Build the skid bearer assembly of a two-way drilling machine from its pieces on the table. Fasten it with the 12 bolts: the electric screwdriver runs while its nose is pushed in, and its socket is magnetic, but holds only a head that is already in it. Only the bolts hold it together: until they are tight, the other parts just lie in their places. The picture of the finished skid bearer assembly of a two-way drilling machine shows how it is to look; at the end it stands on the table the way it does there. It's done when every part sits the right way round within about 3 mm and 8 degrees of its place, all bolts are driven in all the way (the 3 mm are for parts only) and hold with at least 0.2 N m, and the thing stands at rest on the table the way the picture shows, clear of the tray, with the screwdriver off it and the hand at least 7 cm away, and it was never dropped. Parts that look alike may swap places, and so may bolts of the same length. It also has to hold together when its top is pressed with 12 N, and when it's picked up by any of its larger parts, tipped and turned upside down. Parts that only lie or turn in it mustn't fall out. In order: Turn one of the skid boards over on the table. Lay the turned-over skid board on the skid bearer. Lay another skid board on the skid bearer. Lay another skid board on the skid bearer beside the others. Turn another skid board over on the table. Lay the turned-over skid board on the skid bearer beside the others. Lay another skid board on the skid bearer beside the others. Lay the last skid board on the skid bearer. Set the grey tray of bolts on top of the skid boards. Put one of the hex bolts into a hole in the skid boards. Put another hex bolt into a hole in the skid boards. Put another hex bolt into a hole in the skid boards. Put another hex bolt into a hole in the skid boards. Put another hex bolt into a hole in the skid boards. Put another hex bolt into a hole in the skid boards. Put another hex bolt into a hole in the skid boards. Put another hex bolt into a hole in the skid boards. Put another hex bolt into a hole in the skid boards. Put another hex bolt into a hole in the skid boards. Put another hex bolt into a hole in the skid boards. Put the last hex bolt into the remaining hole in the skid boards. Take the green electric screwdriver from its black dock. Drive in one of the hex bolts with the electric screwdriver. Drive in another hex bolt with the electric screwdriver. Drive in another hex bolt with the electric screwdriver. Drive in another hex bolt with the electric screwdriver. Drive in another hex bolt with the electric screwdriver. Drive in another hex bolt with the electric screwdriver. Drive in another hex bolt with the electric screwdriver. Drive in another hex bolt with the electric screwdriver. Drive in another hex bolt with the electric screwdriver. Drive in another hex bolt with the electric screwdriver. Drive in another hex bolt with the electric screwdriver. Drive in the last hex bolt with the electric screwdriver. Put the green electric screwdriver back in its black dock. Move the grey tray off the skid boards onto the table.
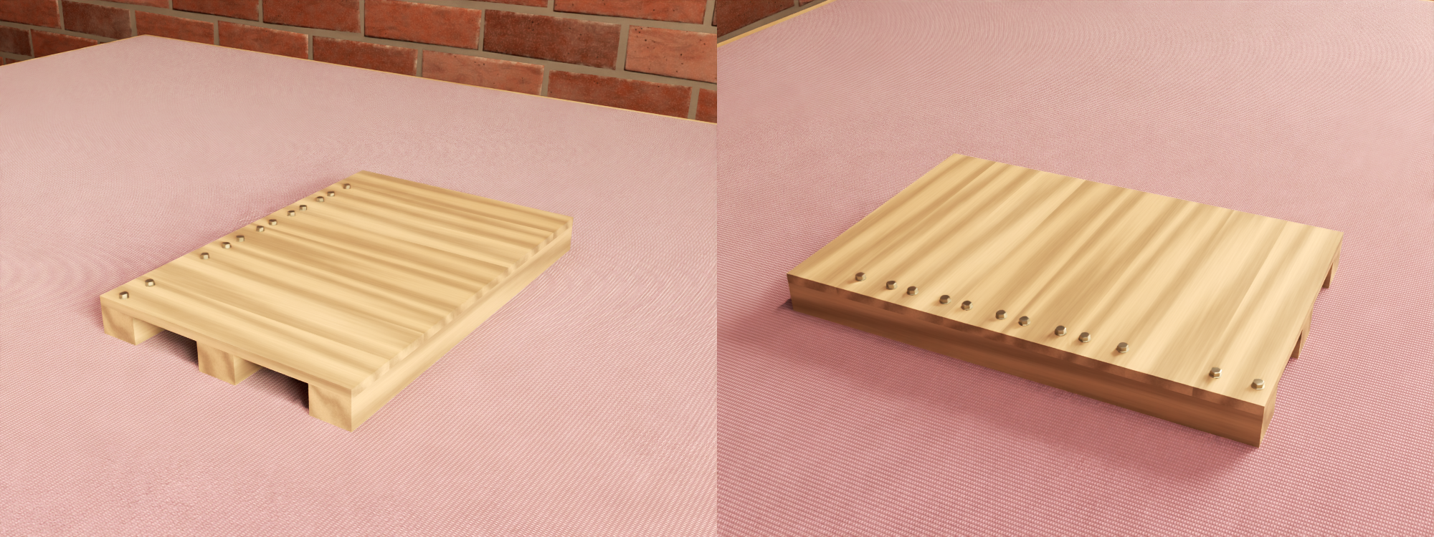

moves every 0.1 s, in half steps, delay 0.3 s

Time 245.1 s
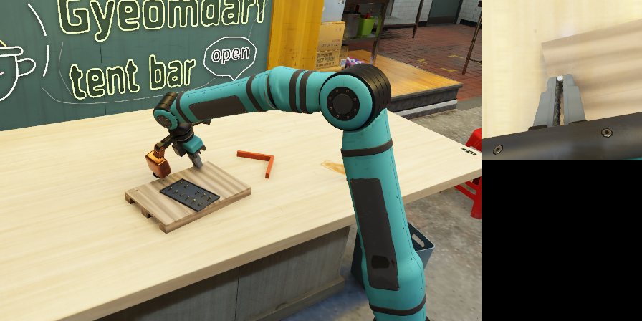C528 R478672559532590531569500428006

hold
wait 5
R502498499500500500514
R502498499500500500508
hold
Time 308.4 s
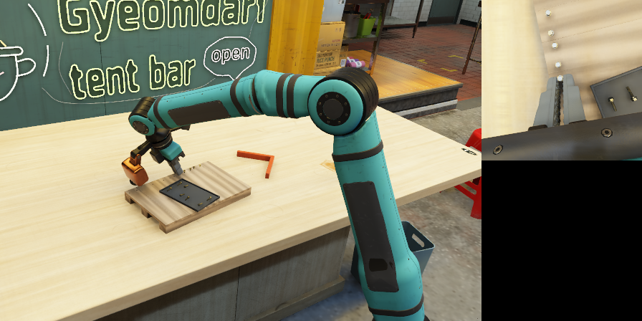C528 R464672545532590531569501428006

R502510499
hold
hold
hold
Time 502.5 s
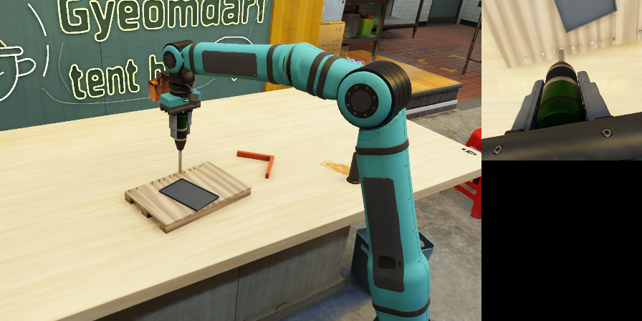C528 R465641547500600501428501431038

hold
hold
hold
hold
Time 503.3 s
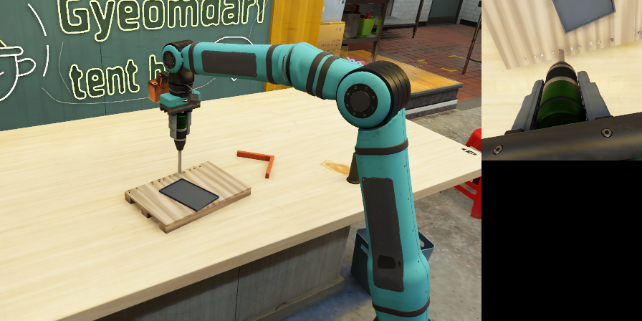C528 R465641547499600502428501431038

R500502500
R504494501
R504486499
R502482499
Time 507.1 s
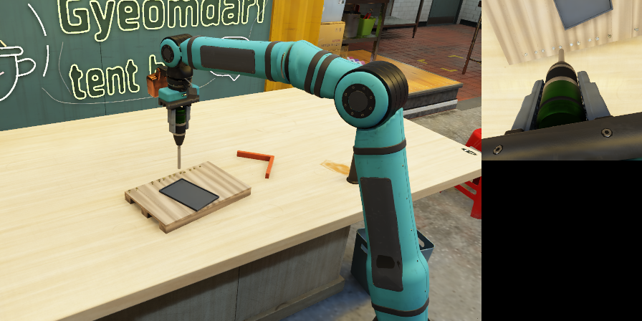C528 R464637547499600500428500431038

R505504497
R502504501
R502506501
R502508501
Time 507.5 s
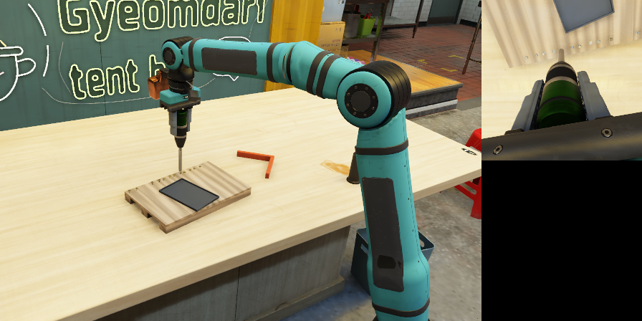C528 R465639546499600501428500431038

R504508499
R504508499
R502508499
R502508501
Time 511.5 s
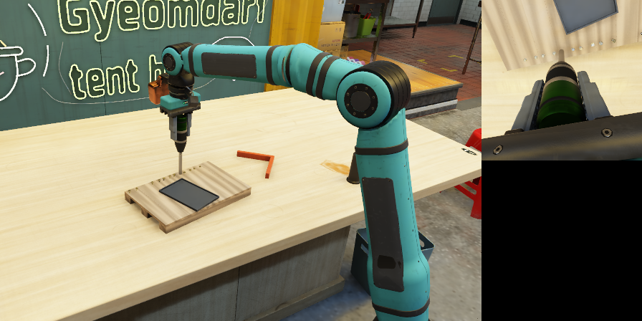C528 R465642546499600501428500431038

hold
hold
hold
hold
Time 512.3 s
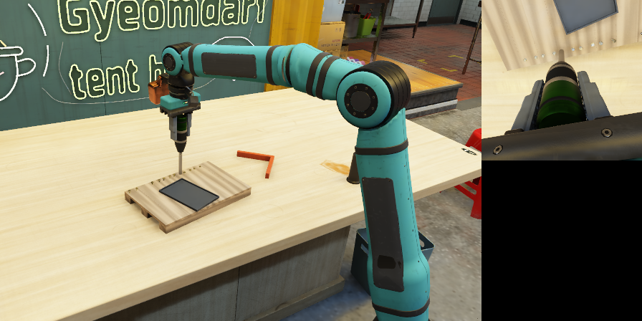C528 R465642546499600501428500431038

R498476499
R497472497
R488472490
R480480484
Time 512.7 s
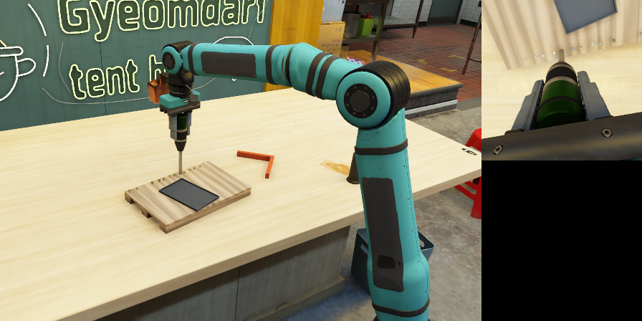C528 R465641547500600500428500431038

R473490484
R477492485
R486494492
hold
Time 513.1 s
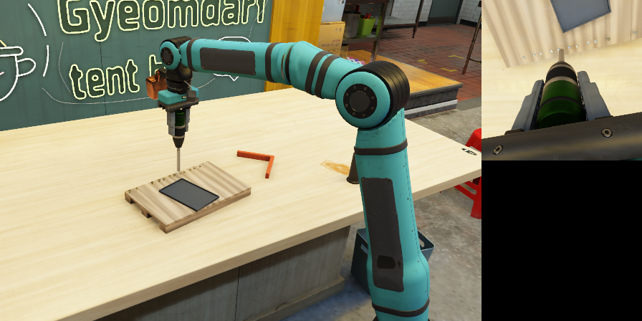C528 R462638545500600501428500431038

hold
hold
hold
hold
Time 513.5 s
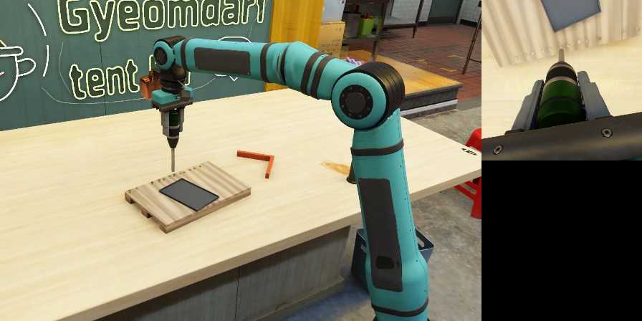C528 R460638544500600501428500431038

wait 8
R505494497
R506494495
R508496494
R509498492
R508500494
R508500494
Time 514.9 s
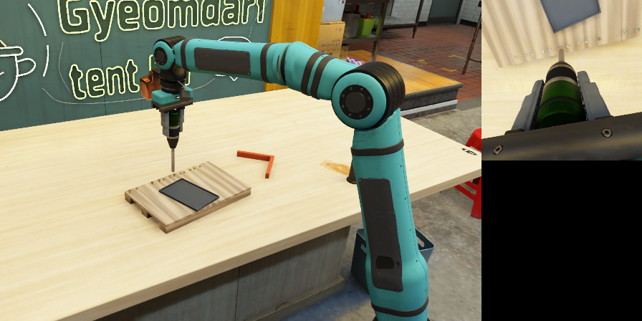C528 R460638543499600501428500431038

R505500497
R505502497
R502504499
R502506499
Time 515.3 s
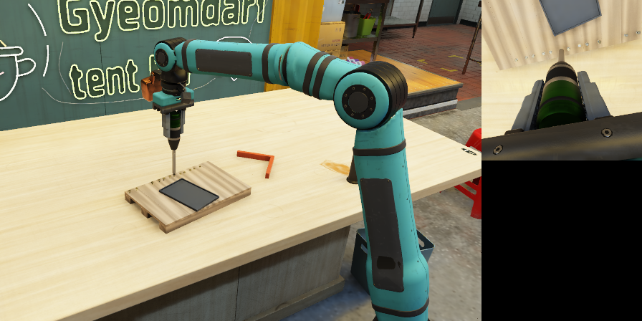C528 R461639542499600501428500431038

R502508499
R502510499
R502512499
R502512501
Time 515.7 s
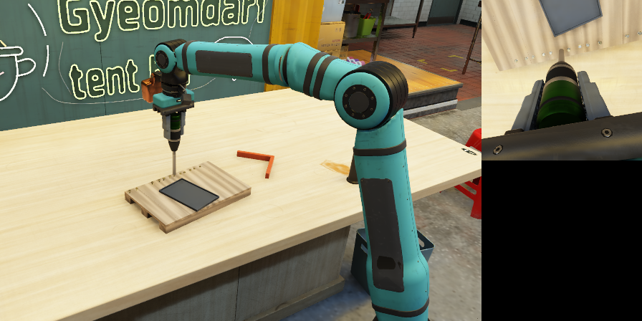C528 R461640542499600501428500431038

hold
R502510501
hold
R502508499
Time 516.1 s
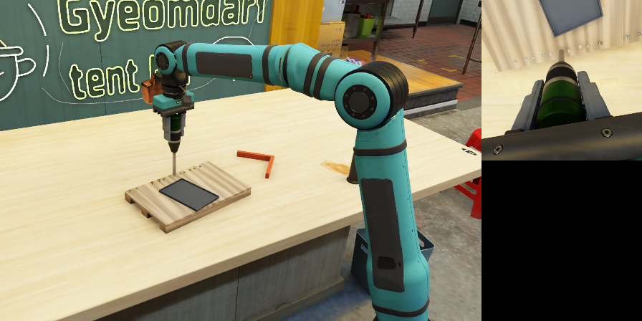C528 R461641542499600501428500431038

R501508498
hold
hold
R502508499
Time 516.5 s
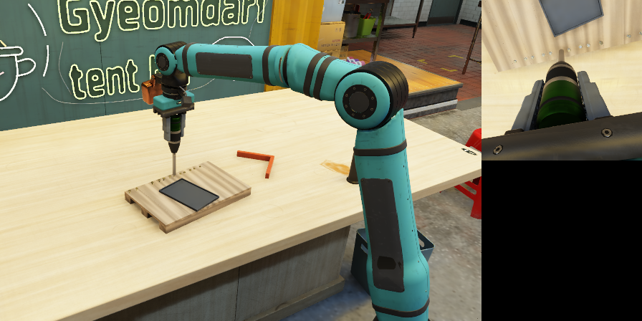C528 R461641542499600501428500431038

R504508499
R504510499
hold
R502510501
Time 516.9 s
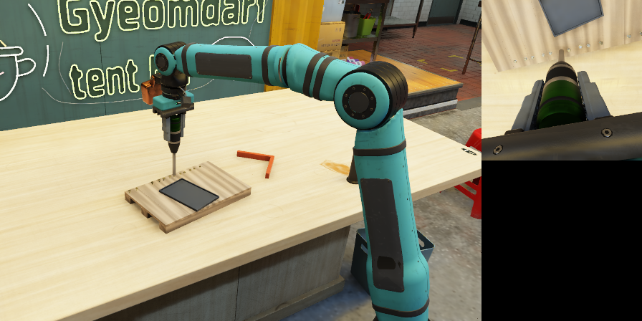C528 R461641542499600501428500431038

hold
R502510499
hold
R502510499
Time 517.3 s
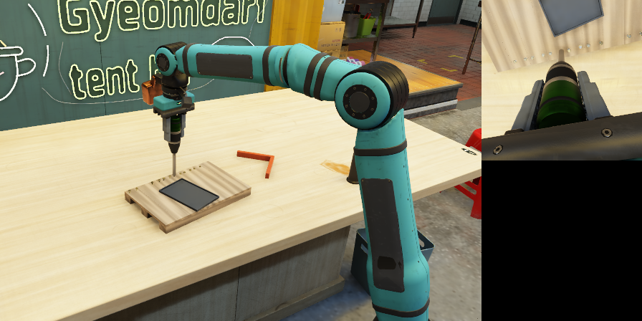C528 R461642542499600501428500431038

hold
hold
hold
hold
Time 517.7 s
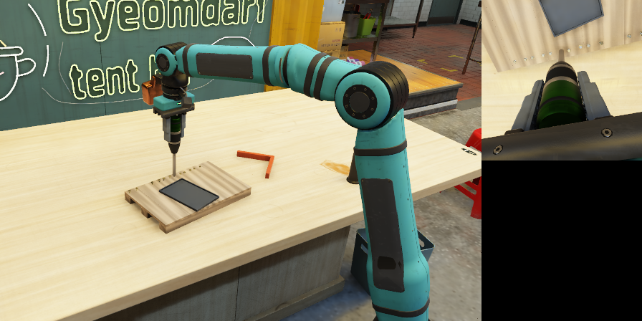C528 R461642542499600501428500431038

hold
hold
hold
hold
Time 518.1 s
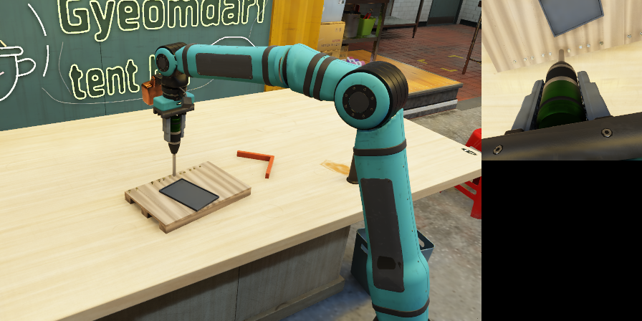C528 R461642542499600501428500431038

hold
hold
hold
hold
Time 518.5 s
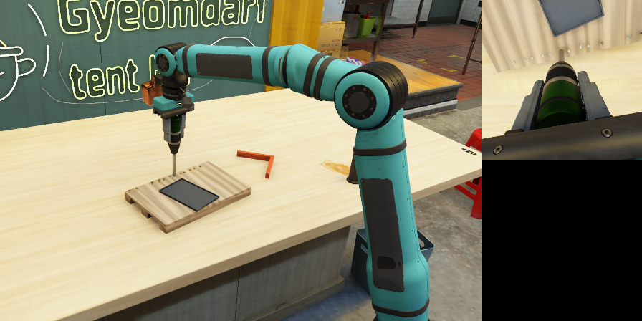C528 R461642542499600501428500431038

hold
hold
hold
hold
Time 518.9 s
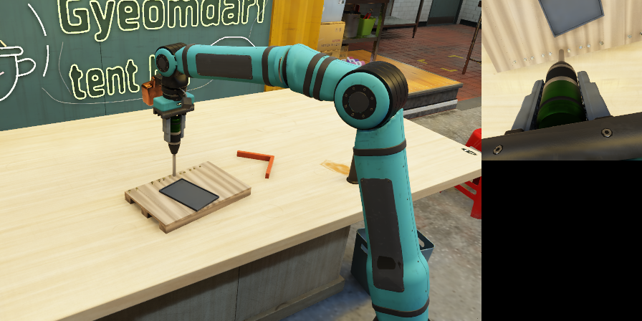C528 R461642542499600501428500431038

hold
hold
hold
hold
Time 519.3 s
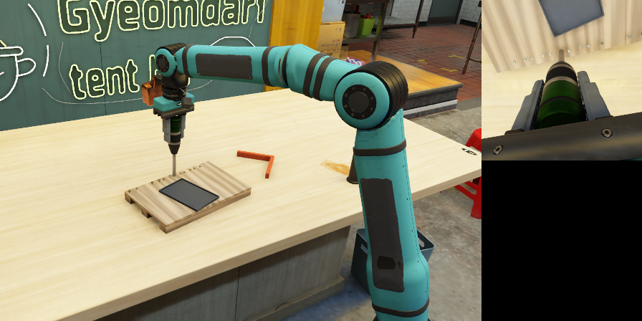C528 R461642542499600501428500431038

hold
hold
hold
hold
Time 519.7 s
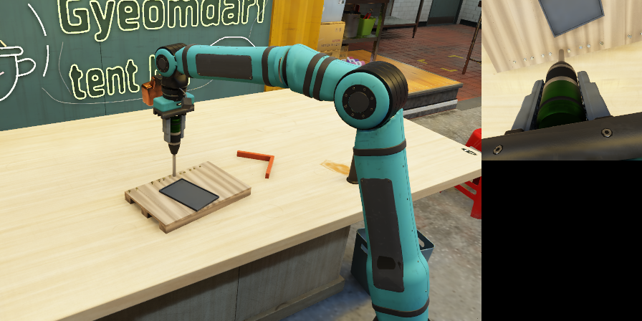C528 R461642542499600501428500431038

hold
hold
R502506499
hold
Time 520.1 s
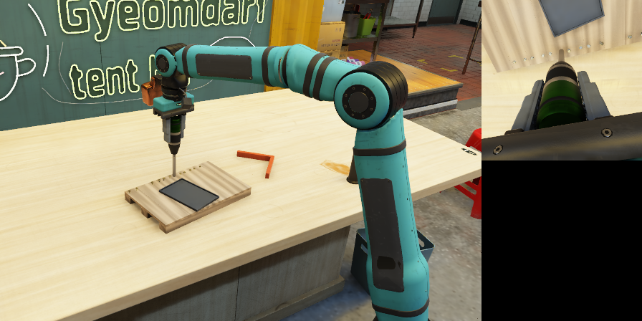C528 R461642542499600501428500431038

hold
hold
hold
hold
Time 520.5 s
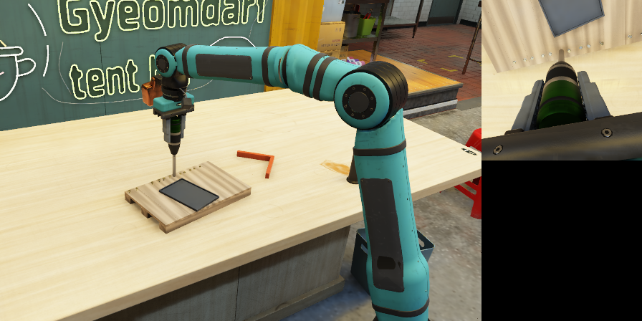C528 R461643542499600501428500431038

hold
hold
hold
hold
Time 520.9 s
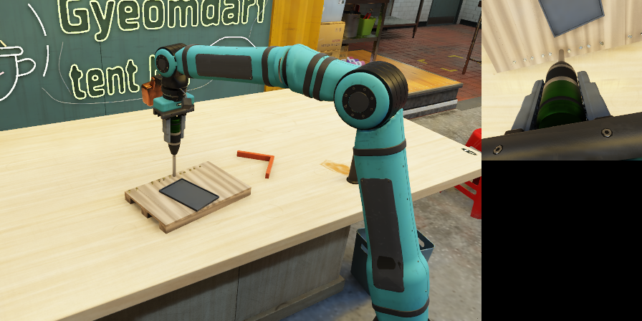C528 R461643542499600501428500431038

hold
R502504499
R502502499
R502498499
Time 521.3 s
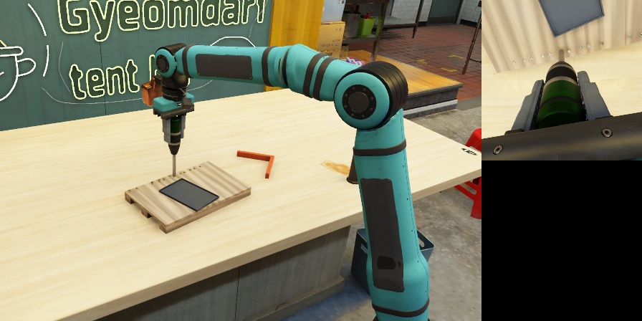C528 R461643542499600501428500431038

R502490499
R501484498
R501478498
R501474498
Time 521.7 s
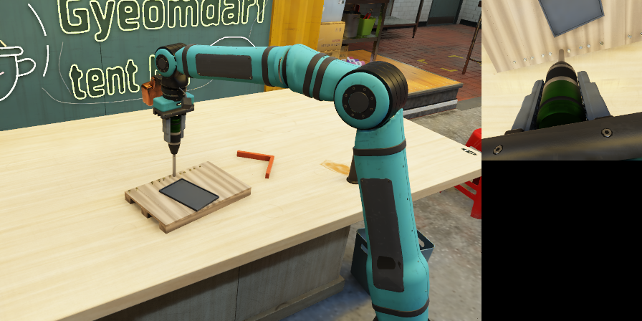C528 R461642542499600501428500431038

R495470496
R485476494
R479486492
R481490492
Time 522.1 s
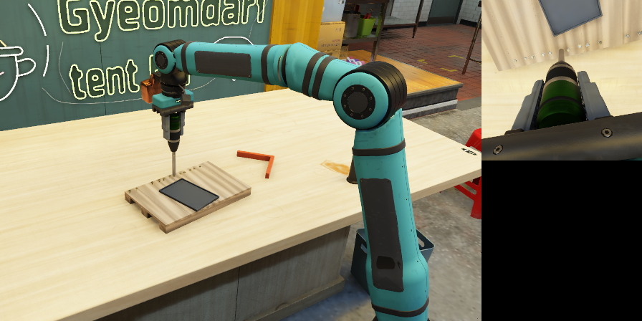C528 R460639542499600501428500431038

R489494495
hold
hold
hold
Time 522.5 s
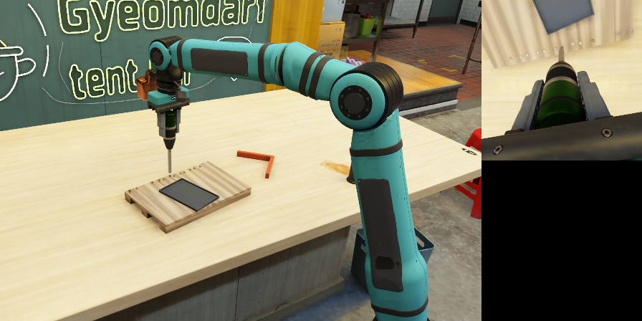C528 R457638541500600501428500431038

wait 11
R504494499
R505496497
R507498496
R508500494
R510502495
R507502496
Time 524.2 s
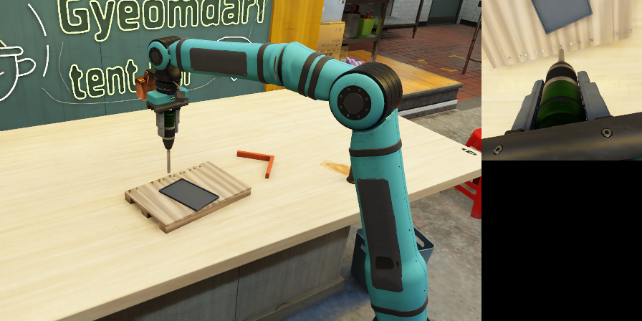C528 R457638541499600500428500431038

R507502498
R504502499
R504504499
R502504499
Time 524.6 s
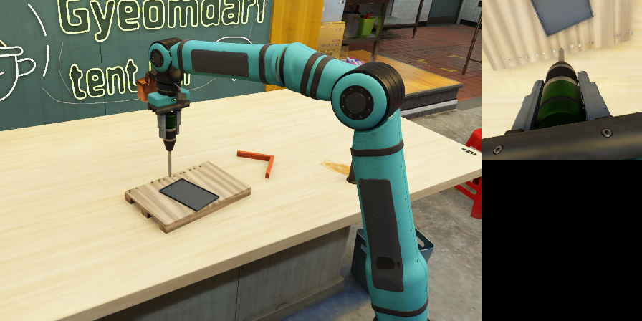C528 R458639540499600501428500431038

R502506499
R502510501
R502512501
R504512501
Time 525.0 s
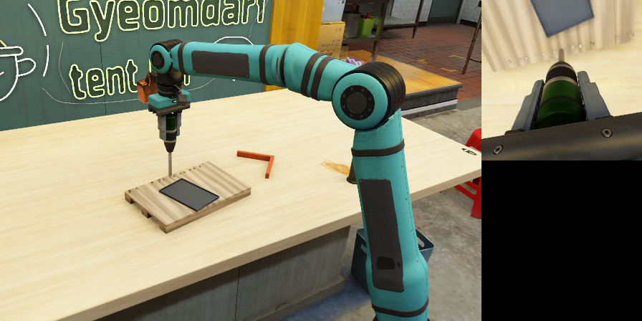C528 R458640540499600501428500431038

R504512501
hold
R504510501
hold
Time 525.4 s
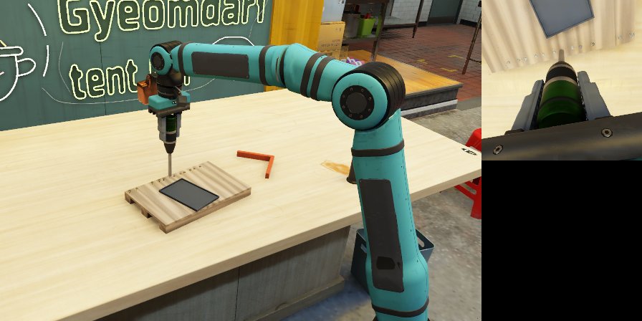C528 R458641540499600501428500431038

hold
R502508501
R502508499
hold
